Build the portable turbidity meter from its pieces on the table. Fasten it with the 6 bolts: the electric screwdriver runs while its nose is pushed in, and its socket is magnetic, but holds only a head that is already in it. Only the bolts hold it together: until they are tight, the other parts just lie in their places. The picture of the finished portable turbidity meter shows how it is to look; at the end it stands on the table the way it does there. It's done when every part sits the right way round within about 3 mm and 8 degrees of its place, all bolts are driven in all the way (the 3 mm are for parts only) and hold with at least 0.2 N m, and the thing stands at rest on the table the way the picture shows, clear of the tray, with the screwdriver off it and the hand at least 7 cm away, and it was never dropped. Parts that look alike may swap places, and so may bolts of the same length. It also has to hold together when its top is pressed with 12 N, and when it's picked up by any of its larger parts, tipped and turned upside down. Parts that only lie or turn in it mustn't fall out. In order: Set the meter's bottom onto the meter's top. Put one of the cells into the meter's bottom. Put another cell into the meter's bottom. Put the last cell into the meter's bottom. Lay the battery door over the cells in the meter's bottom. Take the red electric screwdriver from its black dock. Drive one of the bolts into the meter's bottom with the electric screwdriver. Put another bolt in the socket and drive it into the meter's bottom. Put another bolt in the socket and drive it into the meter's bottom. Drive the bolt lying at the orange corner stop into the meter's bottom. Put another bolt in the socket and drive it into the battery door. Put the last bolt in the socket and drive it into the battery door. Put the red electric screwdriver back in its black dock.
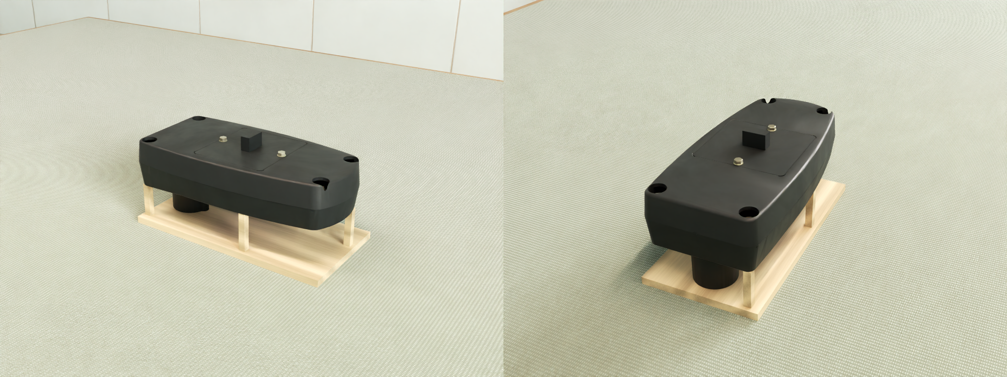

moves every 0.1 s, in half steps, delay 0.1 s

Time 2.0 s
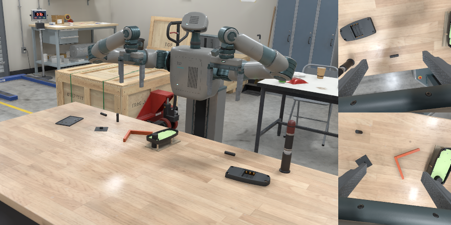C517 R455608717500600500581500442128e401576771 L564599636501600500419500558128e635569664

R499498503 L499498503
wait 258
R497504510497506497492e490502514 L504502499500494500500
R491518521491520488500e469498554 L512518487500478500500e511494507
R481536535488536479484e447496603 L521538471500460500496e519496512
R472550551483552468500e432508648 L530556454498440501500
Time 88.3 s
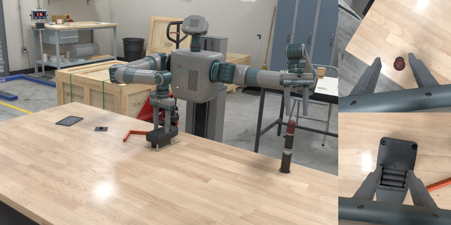C517 R497656676500600500423500563058e436597735 L639609611504594466400501492063e675593693

hold
hold
hold
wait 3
R501478504
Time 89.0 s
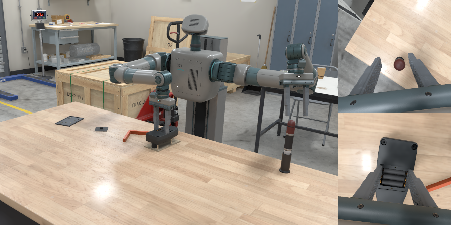C517 R497656676500600500423500563058e436597735 L639609611504594466400501492063e675591694

R500450504500500500497
R480430514500484500500
R452428531500462500496
R420450548500438500500
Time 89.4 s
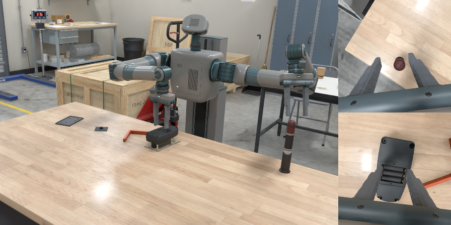C517 R495648677500600500418499557052e434592736 L639609610503594466400501492063e675591694

R399478560500422500496
R388502566502414499500
R385512569502410499496
R385516569502408499500
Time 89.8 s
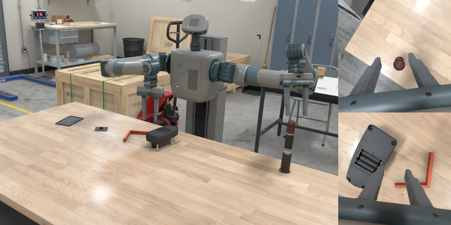C517 R477646687500600500401500515044e419592748 L639609611503594466400501492063e675591694

R383518568500408500496
R383518568501408502500
R381516569501408502496
R381516571501408502500
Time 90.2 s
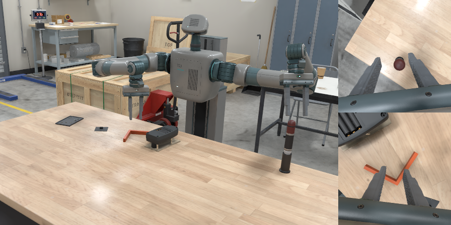C517 R458649698499600500407499463036e405595763 L639609611503594466400501492063e675592694

R384516572500408500496
R386518571502408499500
R387518569502408499496
R386518567503408501500
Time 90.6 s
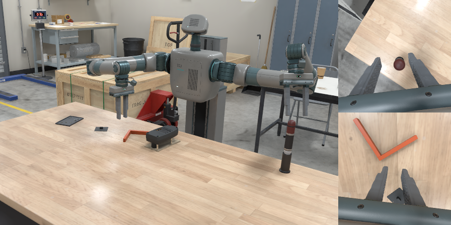C517 R439652709500600500438500422028e395598780 L639609611503594466400501492063e675592694

R384520566501408502497
R386524567500408500500
R388530566500412500500
R412538555500430500500
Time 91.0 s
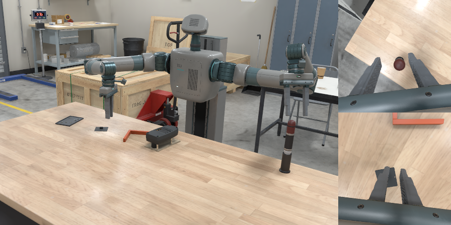C517 R420656719500600500485500401025e388600797 L639609611503594466400501492063e675592694

R443546535501454502500
R475542518
R490526508
hold
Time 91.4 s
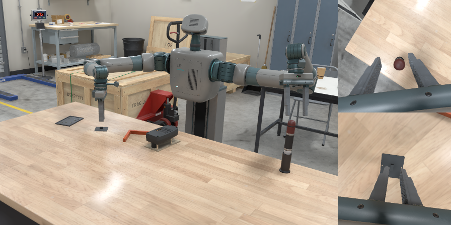C517 R413663723500600500505500400025e387603804 L639609610504594466400501492063e675592694

hold
L500496504
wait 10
R499508503
R497526508499500498500
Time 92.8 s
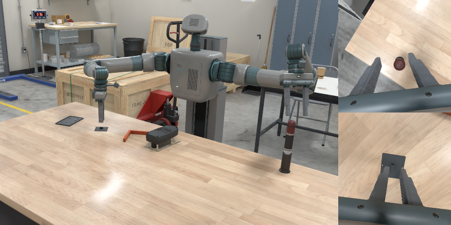C517 R413663723499600500505500400025e387604804 L639609611504594466400501492063e675592694

R495544510
R495552510
R497548508
R500538504
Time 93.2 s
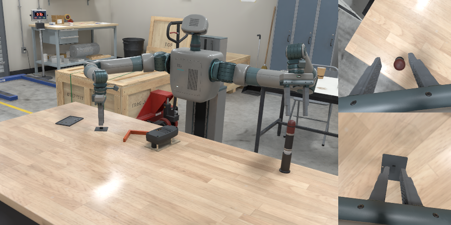C517 R412670724500600500505500400025e387607806 L639609611504594466400501492063e675592694

R499524503
hold
hold
hold
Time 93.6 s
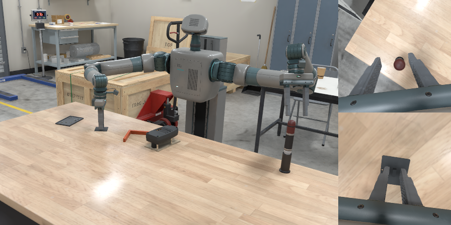C517 R412674725500600500505500400025e387609806 L639609611504594466400501492063e675592694

R501500502
hold
Re502510499
hold
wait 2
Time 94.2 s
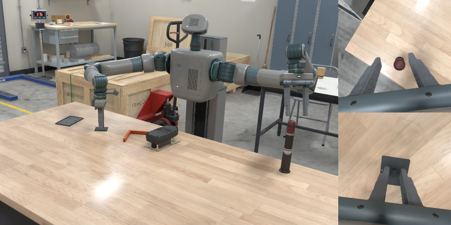C517 R412674725500600500504500400025e387610806 L639609611504594466400501492063e675591694

hold
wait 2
R500498504500502500475
hold
hold
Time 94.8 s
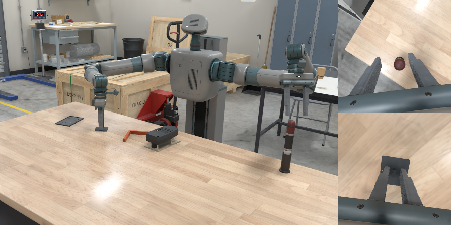C517 R412674725500600500504500400007e387610806 L639609611504594466400501492063e675591694

hold
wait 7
Re501510497
hold
hold
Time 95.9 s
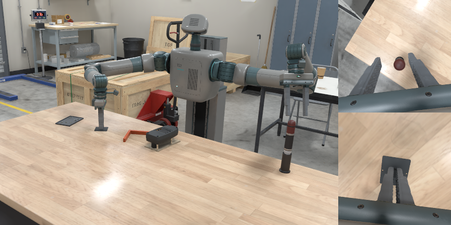C517 R412674725500600500504500400007e387611806 L639609611504594466400501492063e675592694

hold
hold
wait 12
R501482502
R503454501
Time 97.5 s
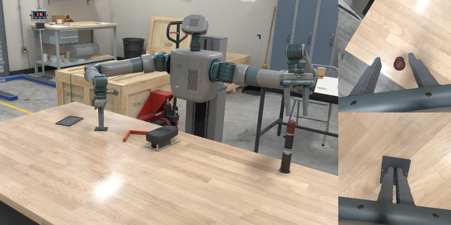C517 R412674725500600500504500400007e387611806 L639609611504594466400501492063e675592694

R515424494500502500500
R533406485500508500500
R561412470500514500500
R588436456500522500500
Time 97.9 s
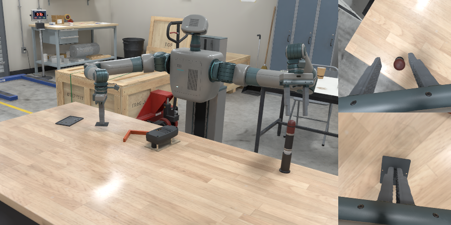C517 R416663723500600499501499400007e387605802 L639609611504594466400501492063e675592694

R610460446500526500500
R618474440500528500500
R622478439500528500500e542470392
R624478438499528498500e547458392 Le500498500
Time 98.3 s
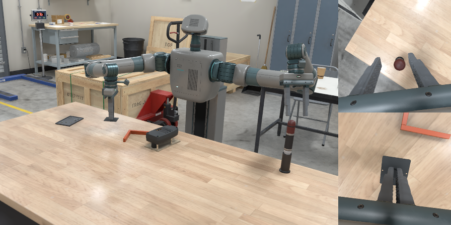C517 R433656714500600500487500401007e393603785 L639609610504594466400501492063e675592694

R623476436499528498500
R621478437499530498500
R619476436499530498500
R620476438498530501500
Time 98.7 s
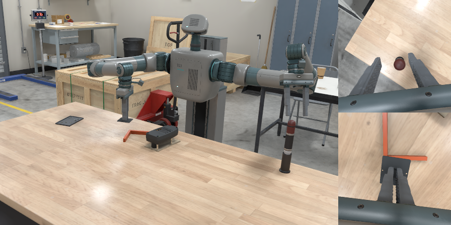C517 R453652703500600500471500404007e402597767 L639609611504594466400501492063e675592694

R620476438498528501500
R621478437498528501500
R622478439497528499500
R623476441497530499500
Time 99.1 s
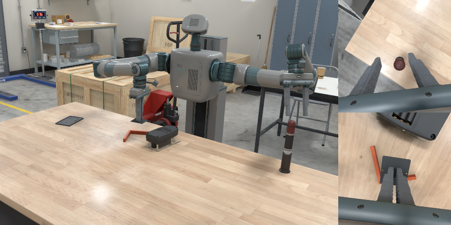C517 R473649692499600500455500411007e416594750 L639609611504594466400501492063e675591694

R623478441497530499500
R623480441499528498500
R603496450499524498500
R571514467498516501500
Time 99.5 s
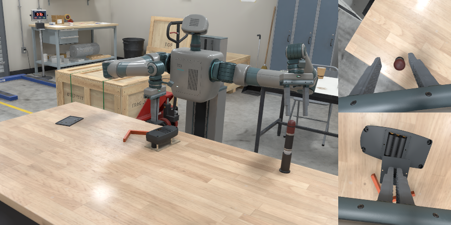C517 R493646682500600501441500419007e433592737 L639609611504594466400501492063e675591694

R539524483498510501500
hold
hold
hold
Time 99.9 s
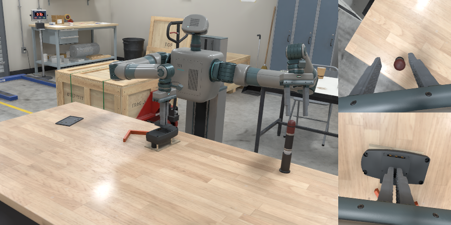C517 R500649679500600500436500423007e437593735 L639609611504594466400501492063e675591694

hold
hold
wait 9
R499504503
R500514504504500500500
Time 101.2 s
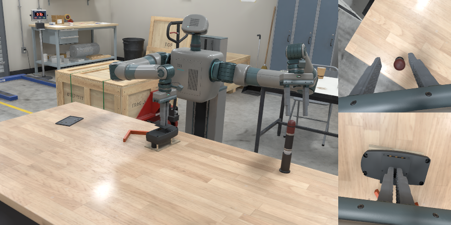C517 R500649679500600500436500423007e437593735 L639609611504594466400501492063e675591694

R498524507508500499500
R498528507509500501500
R498526505
R500520504503500501500
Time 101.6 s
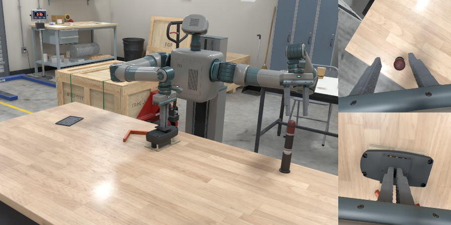C517 R500653679500600504436503423007e438596734 L639609611504594466400501492063e675591694

R500512504
R501506504
R500502500
R501500497
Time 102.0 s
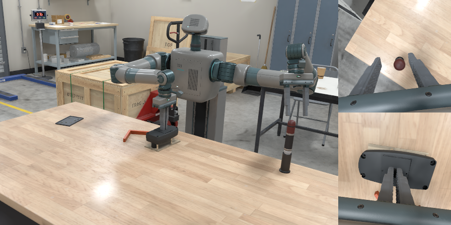C517 R500655679499600505436503423007e438597734 L639609611504594466400501492063e675591694

R500500494
R500500494
R500500494
hold
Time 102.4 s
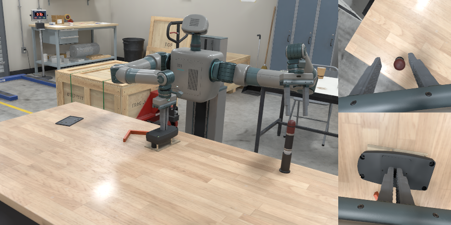C517 R500655678499600505436504423007e439597734 L639609611504594466400501492063e675591694

hold
R500502500496500500500
R500504500493500498500
R499506503491500499500
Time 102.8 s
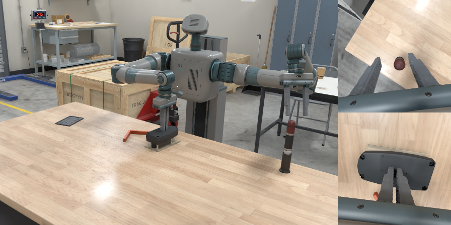C517 R500655678499600504436503423007e438597734 L639609611504594466400501492063e675591694

R499506503491500499500
R499506503
hold
R500506504
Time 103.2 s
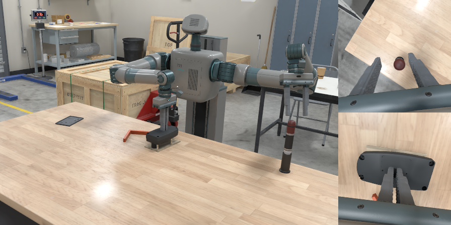C517 R500656678500600500437500423007e437597735 L639609611504594466400501492063e675591694

hold
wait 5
Re498484501
hold
hold
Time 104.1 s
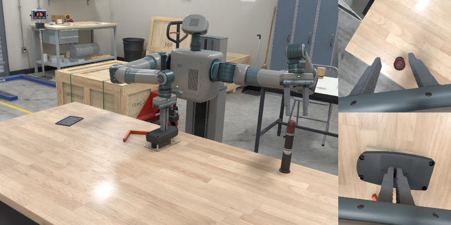C517 R500656678500600500437500423007e437595735 L639609611504594466400501492063e675591694

hold
hold
hold
R500506504500500500514
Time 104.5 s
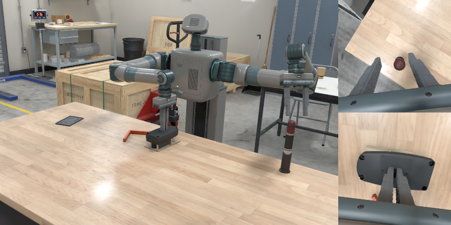C517 R500656678500600500437500423007e437594735 L639609611504594466400501492063e675591694

R500502504500500500511
hold
hold
hold
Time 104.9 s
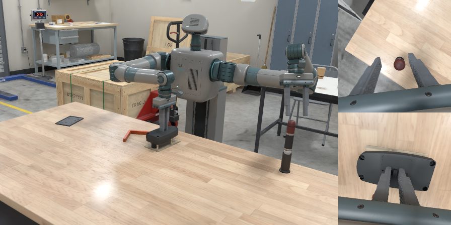C517 R500656678500600500437500423018e437595735 L639609611504594466400501492063e675591694

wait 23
R499490503
R499464503
R492440507500502500504
R467428519500506500500
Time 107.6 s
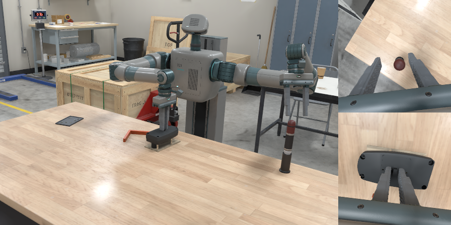C517 R499650679500600500436500423022e436592735 L639609611504594466400501492063e675591694

R436436535500514500500
R406462546500520500500
R386488556502524499500
R378502561502524499500
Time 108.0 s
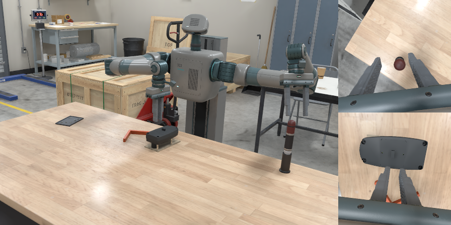C517 R487644684500600500429500429022e425588743 L639609611503594466400501492063e675591694

R374508563502524499504
R375508565502526499500
R374510567503526501500
R375512565503526501500
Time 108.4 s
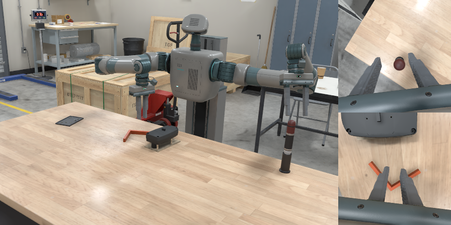C517 R466646694500600500420500440026e410590757 L639609611503594466400501492063e675591694

R376514562503526501500
R377514559501526502500
R376512558501526502504
R377512559500526500500
